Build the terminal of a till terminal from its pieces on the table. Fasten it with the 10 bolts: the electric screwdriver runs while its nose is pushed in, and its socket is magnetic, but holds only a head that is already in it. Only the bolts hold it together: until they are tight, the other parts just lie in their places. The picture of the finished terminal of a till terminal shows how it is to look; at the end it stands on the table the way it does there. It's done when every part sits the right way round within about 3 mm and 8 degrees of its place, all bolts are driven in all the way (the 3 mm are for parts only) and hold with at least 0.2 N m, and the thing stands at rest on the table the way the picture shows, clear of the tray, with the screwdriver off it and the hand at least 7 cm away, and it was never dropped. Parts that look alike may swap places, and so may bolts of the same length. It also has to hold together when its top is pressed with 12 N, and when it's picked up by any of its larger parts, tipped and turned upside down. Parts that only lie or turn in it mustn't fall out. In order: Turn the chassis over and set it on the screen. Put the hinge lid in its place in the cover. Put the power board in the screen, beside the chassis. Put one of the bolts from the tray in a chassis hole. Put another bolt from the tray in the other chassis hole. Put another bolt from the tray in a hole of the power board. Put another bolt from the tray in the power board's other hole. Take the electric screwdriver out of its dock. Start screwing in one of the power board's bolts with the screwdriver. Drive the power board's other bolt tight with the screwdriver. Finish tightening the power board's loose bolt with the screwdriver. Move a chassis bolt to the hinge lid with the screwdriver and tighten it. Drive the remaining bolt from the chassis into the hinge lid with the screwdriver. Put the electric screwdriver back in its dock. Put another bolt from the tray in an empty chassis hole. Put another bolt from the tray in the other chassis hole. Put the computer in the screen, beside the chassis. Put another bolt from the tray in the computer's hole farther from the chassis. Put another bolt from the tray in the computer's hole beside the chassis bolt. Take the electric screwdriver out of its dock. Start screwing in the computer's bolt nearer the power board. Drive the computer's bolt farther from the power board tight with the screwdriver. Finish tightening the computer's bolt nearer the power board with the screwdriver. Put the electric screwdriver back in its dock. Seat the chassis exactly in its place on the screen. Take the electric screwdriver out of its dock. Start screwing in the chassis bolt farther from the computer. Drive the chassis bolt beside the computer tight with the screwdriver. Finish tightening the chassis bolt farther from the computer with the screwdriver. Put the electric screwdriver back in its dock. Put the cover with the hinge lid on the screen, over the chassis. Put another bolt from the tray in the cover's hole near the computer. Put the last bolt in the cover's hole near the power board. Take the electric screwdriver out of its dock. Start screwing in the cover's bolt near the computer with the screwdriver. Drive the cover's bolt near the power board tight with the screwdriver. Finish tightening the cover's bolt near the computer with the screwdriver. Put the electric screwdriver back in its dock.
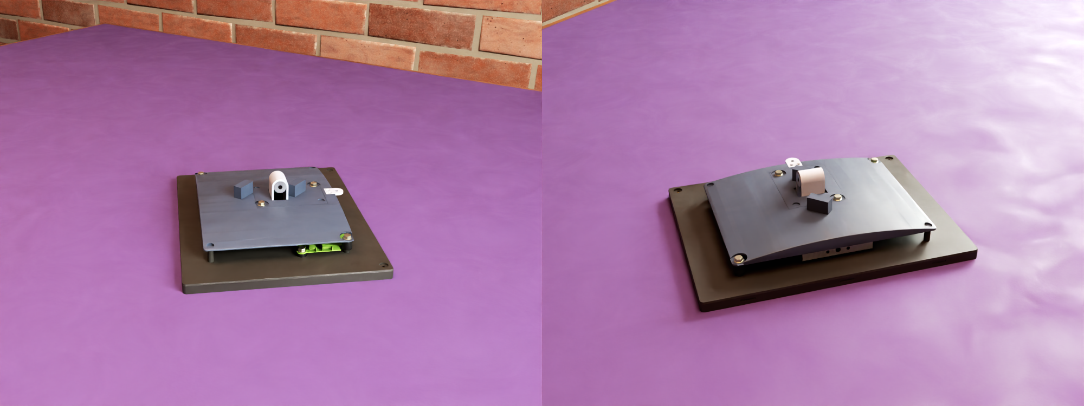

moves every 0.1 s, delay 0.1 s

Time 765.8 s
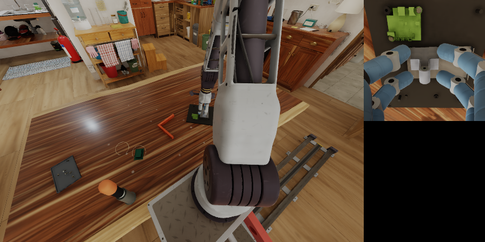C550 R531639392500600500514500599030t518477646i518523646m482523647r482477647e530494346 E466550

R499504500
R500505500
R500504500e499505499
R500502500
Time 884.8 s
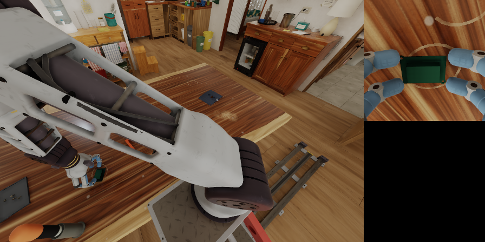C550 R393652298500600500490500600049t518468632i518532631m482533631r482468631e443509289 E466550

R500507499
R499506499
R499505499
R500504500
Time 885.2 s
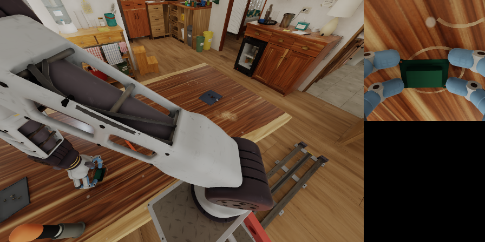C550 R393654297500600500490500600049t518468632i518532631m482533631r482468631e442511289 E466550

hold
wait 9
Rt500501499i500499499m500498499r500501499
Rt500505499i500495499m500495499r500505499
hold
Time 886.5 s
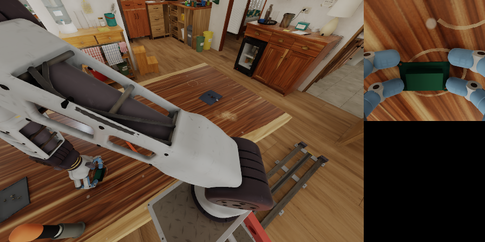C550 R393655297500600500490500600048t518468631i518532631m482532631r482468631e441511289 E466550

Ri500495500m500495500r500505500
Rt500504500i500495500m500495500r500505500
Rt500505500i500495500m500495500r500505500
Ri500495500m500501500r500500499
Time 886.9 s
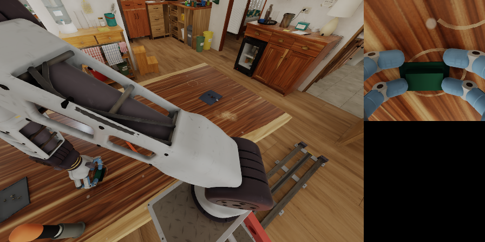C550 R393655297500600500490500600036t518474631i518526631m482527631r482473631e441511289 E466550

Ri500495500m500501500r500499500
Rt500502500i500495500
Rt500502500i500495500
Rt500503500i500495500
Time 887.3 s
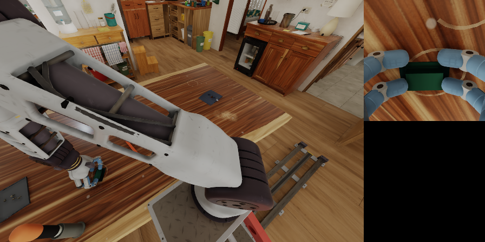C550 R393655297500600500490500600026t518478631i518520631m482528631r482472631e441511289 E466550

Ri500495500
Rt500502500i500495500
Rt500502500i500495500
Rt500502500i500495500
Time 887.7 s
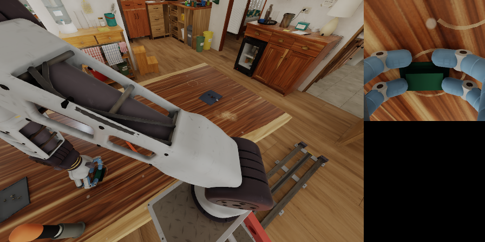C550 R393655297500600500490500600018t518480631i518514631m482528631r482472631e441511289 E466550

Rt500502500i500495500
Rt500502500i500495500
Rt500502500i500495500
Rt500502500i500495500
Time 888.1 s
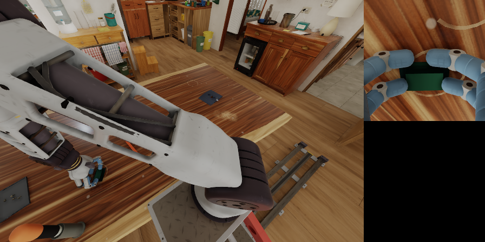C550 R393655297500600500490500600010t518483631i518508631m482528631r482472631e441511289 E466550

Rt500502500
Rt500502500
Rt500502500
Rt500502500
Rt500502500
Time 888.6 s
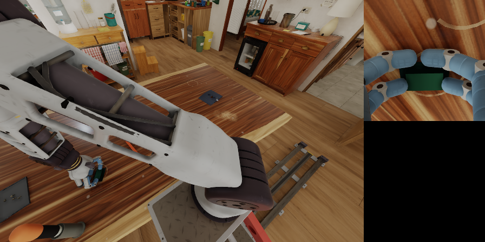C550 R393655297500600500490500600002t518487631i518504631m482528631r482472631e441511289 E466550

Rt500502500
Rt500503500
hold
Rt500502500
Rt500502500
hold
Rt500502500
hold
Rt500502500
Rt500503499
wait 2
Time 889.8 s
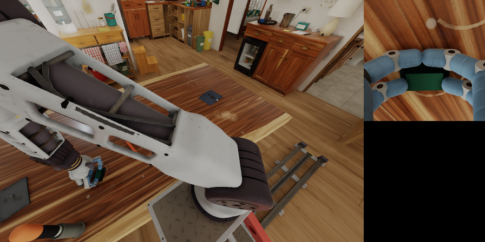C550 R393655297500600500490500600000t519492631i518506631m482528631r482472631e441511289 E466550

hold
hold
Rt500502499
hold
hold
Rt500498499i500497498m500498499r500502499
Rt500500498i500494497m500495498r500506498
Rt500501497i500494496m500494498
Rt500502498
hold
Ri500496498
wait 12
R500500500
R500498500
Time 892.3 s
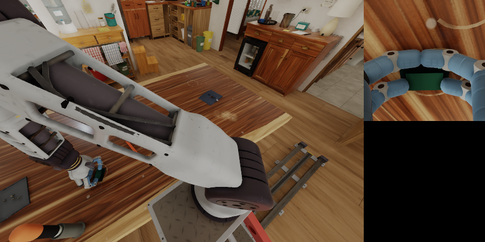C550 R393655297500600500490500600000t518491630i518503630m482526630r482474630e441511289 E466550

R500496500
R500495500r500505498
R500495500t500503498i500495497m500494498r500506498
Rt500504498i500494497m500493498r500507498
